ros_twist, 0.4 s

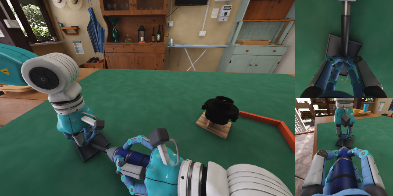R 297 49 58, 44 84 -32, 52 -53 -67, 28, tips 0 -21 122, 21 0 122, 0 21 123, -21 0 122. L 371 186 17, 0 0 -100, -95 -32 0, 0, tips 0 6 123, 7 0 123, 0 -7 123, -6 0 123. Base. Head 0 32. Camera 166 0 297, 85 0 -52, 0 -100 0

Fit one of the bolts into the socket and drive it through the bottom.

right_twist: {linear: {x: -0.003, y: -0.006, z: 0.003}, angular: {x: 0.00, y: 0.00, z: 0.00}}
right_gripper: {position: 0.013}
right_thumb: {thumb_x: 0.000, thumb_y: 0.000, thumb_z: 0.000}
right_index: {index_x: 0.000, index_y: 0.000, index_z: 0.000}
right_middle: {middle_x: 0.000, middle_y: 0.000, middle_z: 0.000}
right_ring: {ring_x: 0.000, ring_y: 0.002, ring_z: 0.000}
left_twist: {linear: {x: 0.000, y: 0.000, z: 0.000}, angular: {x: 0.00, y: 0.00, z: 0.00}}
left_gripper: {position: 0.000}
left_thumb: {thumb_x: 0.000, thumb_y: 0.004, thumb_z: 0.001}
left_index: {index_x: 0.004, index_y: 0.000, index_z: 0.003}
left_middle: {middle_x: 0.000, middle_y: -0.005, middle_z: 0.004}
left_ring: {ring_x: -0.006, ring_y: 0.000, ring_z: 0.003}
cmd_vel: {linear: {x: 0.000, y: 0.000}, angular: {z: 0.000}}
head: {pan: 0.00, tilt: 0.00}
